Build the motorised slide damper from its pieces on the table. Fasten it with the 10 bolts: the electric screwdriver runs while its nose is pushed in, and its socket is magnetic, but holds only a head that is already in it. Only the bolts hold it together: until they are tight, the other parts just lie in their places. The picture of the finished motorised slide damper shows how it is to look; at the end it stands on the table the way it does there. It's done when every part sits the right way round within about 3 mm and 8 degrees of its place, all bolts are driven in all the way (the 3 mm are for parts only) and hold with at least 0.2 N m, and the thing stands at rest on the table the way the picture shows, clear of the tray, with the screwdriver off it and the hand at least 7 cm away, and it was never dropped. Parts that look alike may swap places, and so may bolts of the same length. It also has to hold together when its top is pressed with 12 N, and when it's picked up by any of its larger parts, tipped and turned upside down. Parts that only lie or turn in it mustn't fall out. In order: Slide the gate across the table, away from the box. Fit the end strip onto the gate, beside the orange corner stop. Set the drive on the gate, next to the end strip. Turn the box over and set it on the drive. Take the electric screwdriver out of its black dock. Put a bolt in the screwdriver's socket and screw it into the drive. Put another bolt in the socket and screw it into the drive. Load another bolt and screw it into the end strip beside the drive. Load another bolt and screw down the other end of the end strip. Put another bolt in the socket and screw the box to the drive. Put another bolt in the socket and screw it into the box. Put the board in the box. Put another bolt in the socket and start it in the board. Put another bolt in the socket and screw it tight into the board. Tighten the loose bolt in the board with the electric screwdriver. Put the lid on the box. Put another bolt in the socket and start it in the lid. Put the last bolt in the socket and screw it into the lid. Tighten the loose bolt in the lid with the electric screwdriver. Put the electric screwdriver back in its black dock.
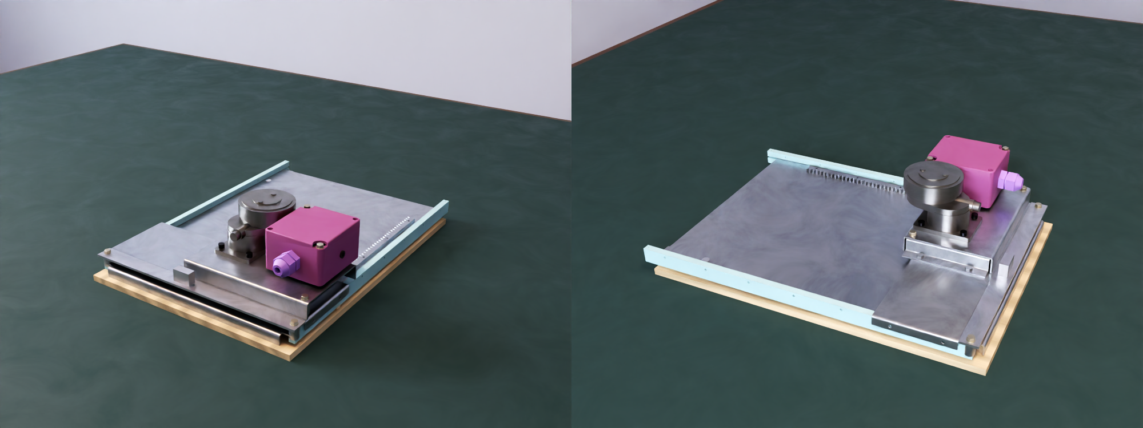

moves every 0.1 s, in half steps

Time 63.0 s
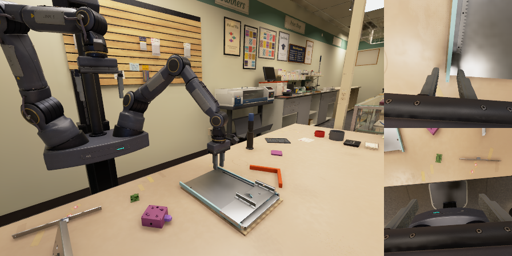C514 R418508402500600500420499441110e341439416 L523596441499600501421500439032e480477466

hold
hold
hold
hold
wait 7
L495498511
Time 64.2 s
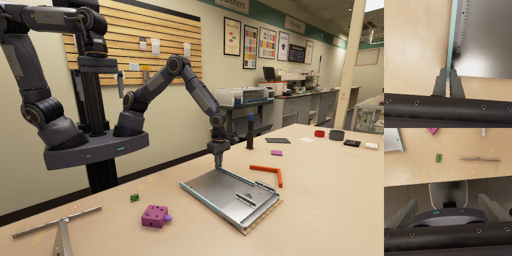C514 R418508402500600500420499441110e341439416 L523596441499600501421500438006e479477466

L491498526
L488498541
L487500552503500500500
L484500557
L485500556
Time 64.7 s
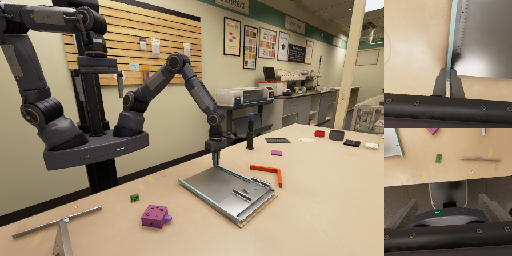C514 R418508402500600500420499441110e341439416 L521596448500600499422500438006e479473470

L483500554
L484498553
L482498556
L483498554
L482500553
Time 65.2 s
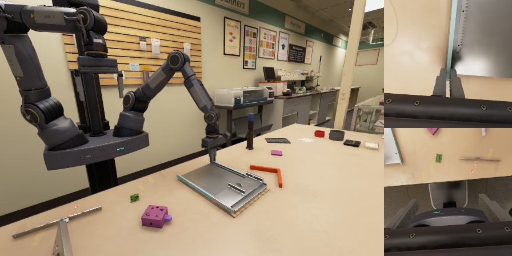C514 R418508402500600500420499441110e341439416 L518595458500600499422499437006e479470475

L482500553
L479500554
L479500554
L478500555
L479500554
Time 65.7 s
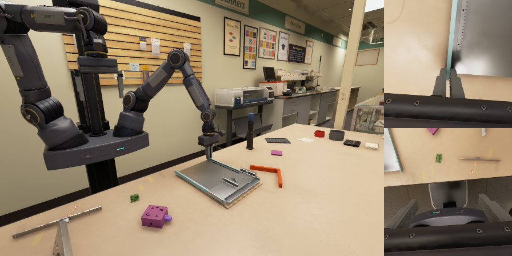C514 R418508402500600500420499441110e341439416 L514595468501600499422500437006e479468481

L479500554e502494531
L480500555
L482500553
L484500543
L488502533
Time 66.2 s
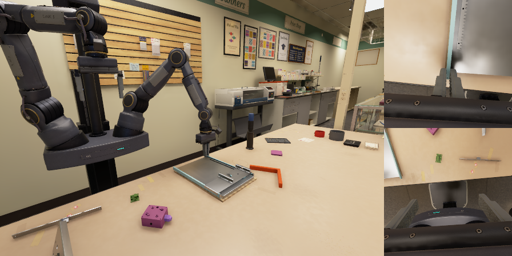C514 R418508402500600500420499441110e341439416 L512595478500600499422499437006e479466488

hold
hold
hold
hold
L493500510
L494498508
L494498505
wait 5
L494496505502502501526
hold
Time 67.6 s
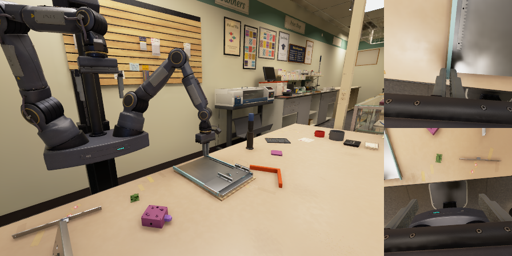C514 R418508402500600500420499441110e341439416 L511595479500600500422500437006e479466488

hold
hold
hold
hold
L497496500
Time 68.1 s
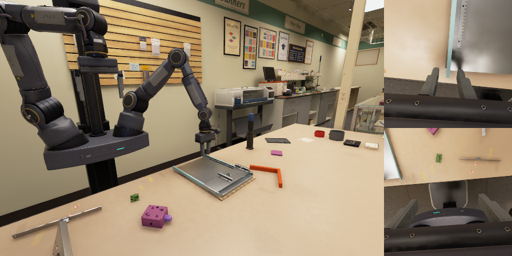C514 R418508402499600500420499441110e341439416 L511595479500600500422500438032e479465488

L500482500
L502466501
L500452500
L497444500
L496442499
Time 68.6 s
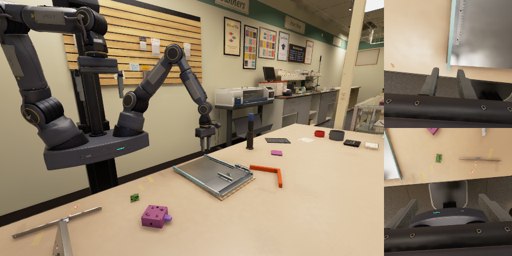C514 R418508402499600500420499441110e341439416 L511586479500600500421500438032e473460490

L497446500
L498454499
L498468499
L498484499
L497494500
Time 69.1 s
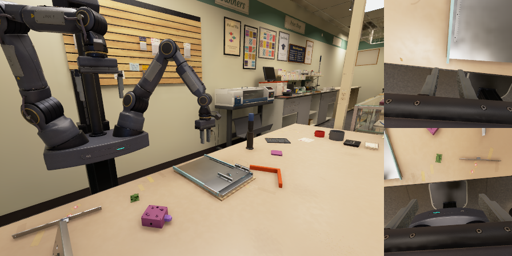C514 R418508402500600500420499441110e342439416 L511577479500600501421500438032e467454492

hold
hold
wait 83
B506506500
B515516501
B523524501
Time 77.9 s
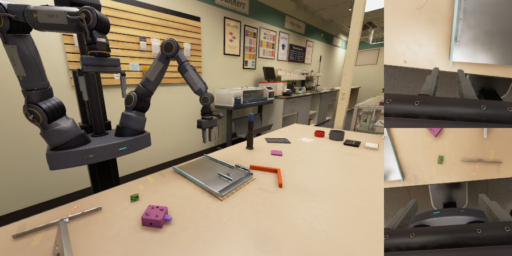C514 R423508401500600500420500440110e345439416 L516576478500600501422500438032e471454492

B523525501
B516517501
hold
L489492502
hold
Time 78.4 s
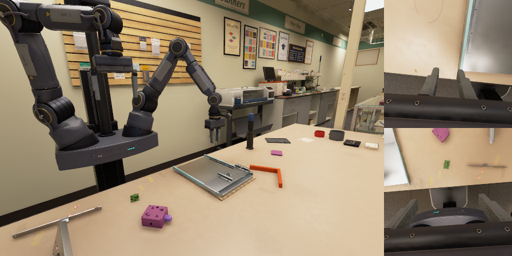C514 R431508401500600500420500440110e354439415 L524576478500600500422500438032e480454492

hold
hold
hold
hold
hold
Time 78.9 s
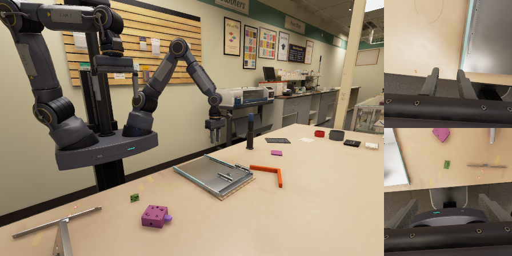C514 R432508401500600500420499440110e355439414 L524576478499600501422500438032e481454491

hold
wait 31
R497498500500500500460
R491508496500506500460
R479522488499514502460
R467540477498526503460
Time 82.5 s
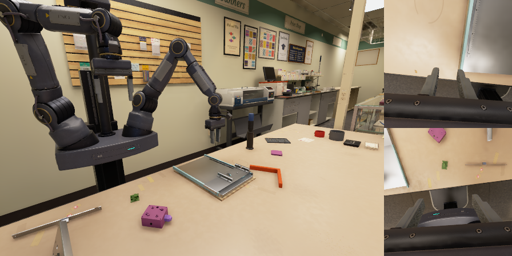C514 R429511399499600499416498446079e354439414 L525577478499600501422500438032e481454491

R456558469497536505460
R449572461497544508460
R444580458497548508460
R444582458497550508461
R444582458500550507500
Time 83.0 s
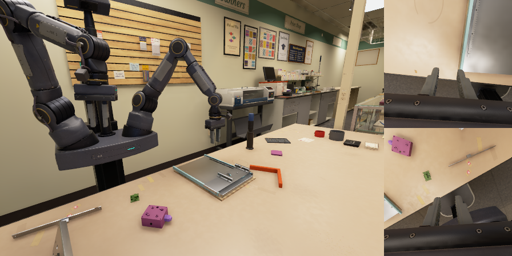C514 R416531389491600499402491485019e354439413 L524576478499600501422500438032e481454491

R443582457500550507500
R443580457499550509500
R444580458499552509500
R447580460501550508500
R445582460503550507500
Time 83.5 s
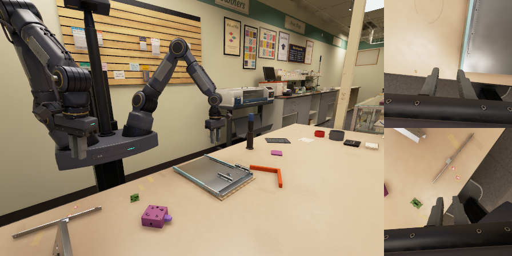C514 R402553377484599505406483530016e361442407 L525576478500600501422500438032e481454491

R441584463503552507500
R444582462503550507500
R448580463503548507500
R446582462505550506500
R445580463505550506500
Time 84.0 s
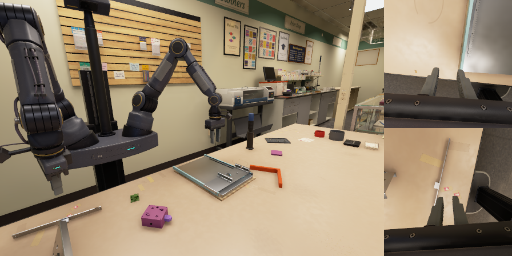C514 R388575368483597517430476567016e371451393 L525576478500600501422500438032e481454491

R446576466504548505500
R453572466504544505500
R464558474503532502500
R479544485502518501500
R492526494500508500500
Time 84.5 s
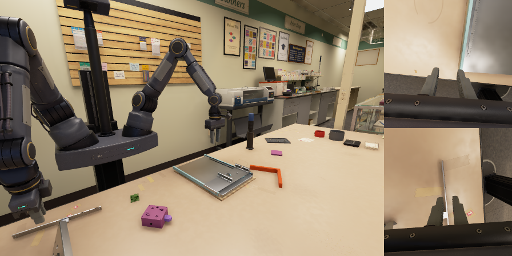C514 R379591361486596525453471584016e374464379 L524576478500600501422500438032e481454491

hold
hold
hold
R497498500
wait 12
R499502502
R497514500500502503500
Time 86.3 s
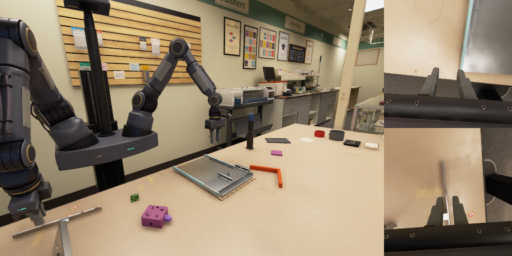C514 R379591361486596525454471584016e374465378 L524576478500600501422500438032e481454491

R494526501
R493530503500502503500
R495524504
R496514502
hold
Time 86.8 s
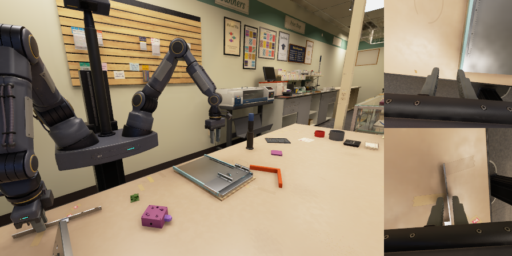C514 R378597361484595526456470584016e377470376 L524576478500600501422500438032e481454491

hold
R499500502500500500484
hold
hold
hold
hold
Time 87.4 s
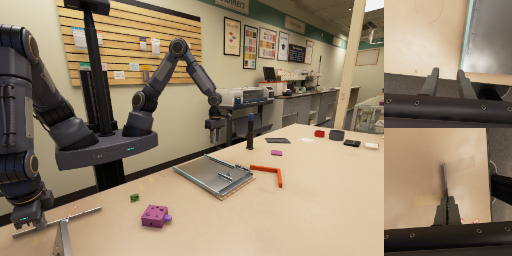C514 R378598361484595526456470584001e377470375 L524576478500600501422500438032e481454491

hold
hold
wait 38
R497496500 L497498500500500500508
R497482500 L488494489497506500500
R494464501 L474486474492514501500
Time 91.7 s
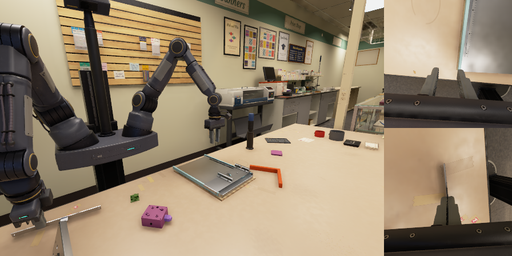C514 R378595361484595525456470584001e377469376 L523576476499600499420499440039e480454492

R503444502499496494500 L458478455484524501500
R517430504499490492500 L447470440480532503500
R539426511496476482500 L437464426478540504500
R562432517494462471500 L429462417476542503500
R575440522494454464500 L422462417476542503500
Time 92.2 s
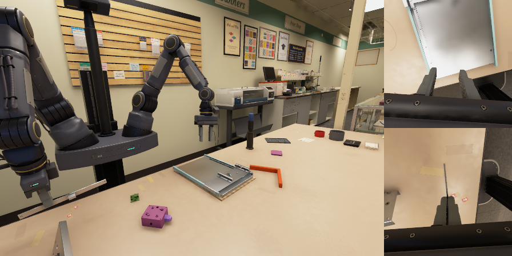C514 R388578364495598520435482574001e368456386 L508568458494598482405488470040e473449497

R581444521492450463500 L419464417475542504500
R585450519492450460500 L420468416475544504500
R583460518492450460500 L426472418473544503500
R585470519492450460500 L424472414472544505500
R585476522492450460500 L423468415474544506500
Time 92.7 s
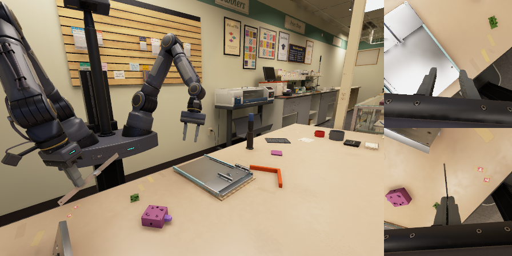C514 R410568369522596517408515537001e358451389 L488560436480591465402483512040e470447500

R584482520492450460500 L421468419475544504500
R581484521492450460500 L419470420475544504500e520512492
R580482523492450460500 L420472423475542504500
R585476526492448460500 L417470421472544505500
R582470527492448460500 L419466420472544505500
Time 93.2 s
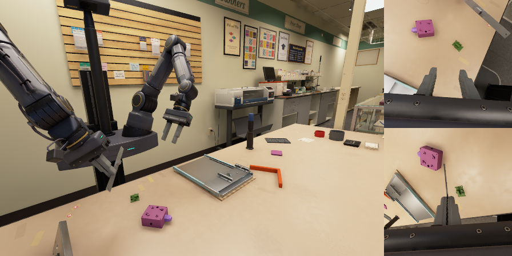C514 R432563375545585526413548491001e353457381 L467552415461581457416488553040e475450496

R576464525494450461500 L424466424475542504500
R570462523494452461500 L426468428475540504500
R562466520493458465500 L431472436478538504500
R549474518494468474500 L446476452483530503500
R534480514496478482500 L464482467489520502500
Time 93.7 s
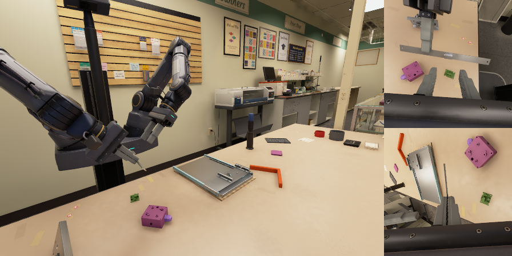C514 R449555379556572540440569460001e353466372 L450545398445572458438498578040e481455486

R519486508498488489500 L478488482492510501500
hold
hold
hold
hold
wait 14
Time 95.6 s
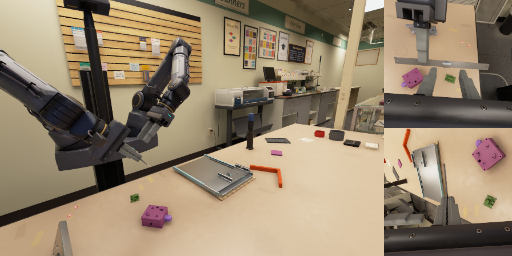C514 R450554380557571542443571458001e353468370 L449544397443571458440499580040e482456485

L496502499
L487512491
L480522483
R499498502 L480524483500498500500
L482522487
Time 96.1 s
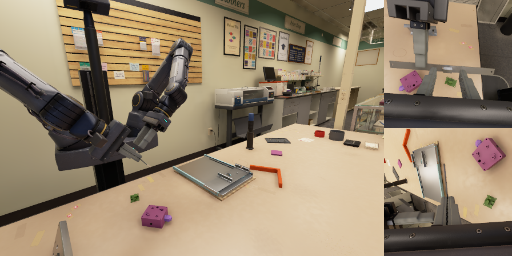C514 R450554380557571542443571458001e353468370 L445549393443571457439499579040e483458480

L484516491
L484514491501500498500
L486514492
L487512493
hold
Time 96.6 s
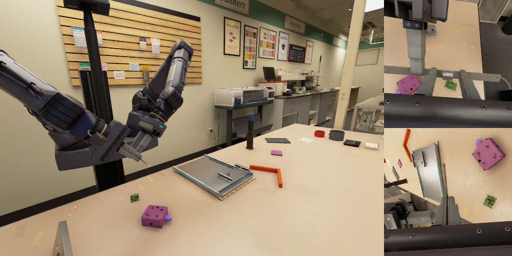C514 R450554380557571542443571458001e353468370 L442552391444571458439499579040e484460476

hold
L499498502500500500460
hold
hold
hold
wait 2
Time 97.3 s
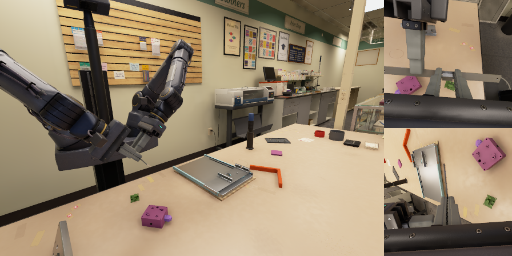C514 R450554380557571542443571458001e353468370 L442552391444571458439499579017e484460475

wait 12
R499498502500500500515
hold
hold
hold
hold
hold
hold
hold
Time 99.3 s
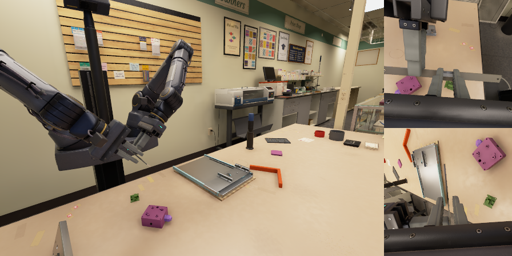C514 R450553380557571542443571458016e353468370 L442552391444571458439499579017e484460475

hold
R496494499
R489488495
R481476489
R474468484
R465466480499498502500
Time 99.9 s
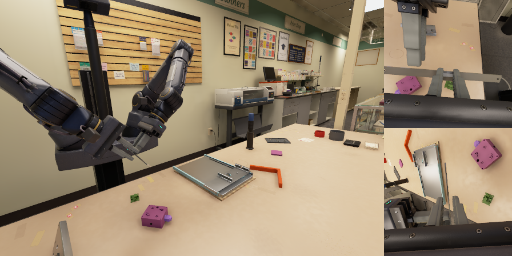C514 R447549377557571542443571458016e350466372 L442552391444571458439499579017e484460475

R455472480495496504500
R445478480493494507500e468480517 L512504504503494500500
R438488483489490509500 L533510506507484500500
R433496484485488514500 L559518507516472499500
R430504487481486516500 L580524508521462498500
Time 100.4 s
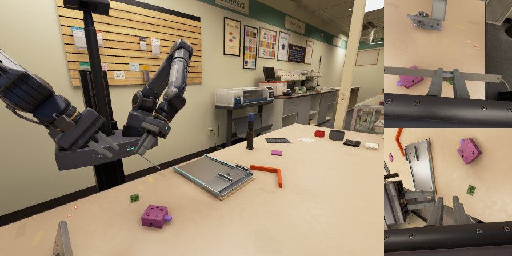C514 R433545372549578539442563449016e342460377 L448555392448574456431495572017e483459476

R428508490481486516500 L596526510525456496500e487490498
R427512489481486516500 L605526511528452495500
R423512487481486516500 L608524514528450495500
R423510484481486516500 L610524515528450495500
R420508485480486518500 L614522515529450494500
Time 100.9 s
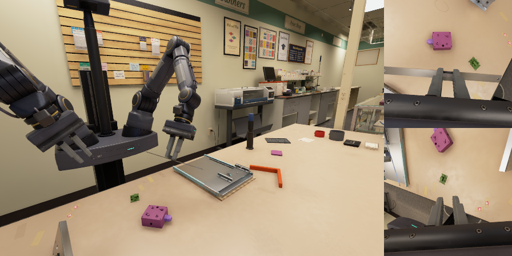C514 R413548368533590530442544432016e337453385 L476562394470586459407483534017e479457473

R424508485481486516500 L611518513531450495500
R424506485481486516500 L611518513531450495500
R423506484481486516500 L610520515528450495500
R423508484480486518500 L610524517528450495500
R428510483481486516500 L606526517528452495500
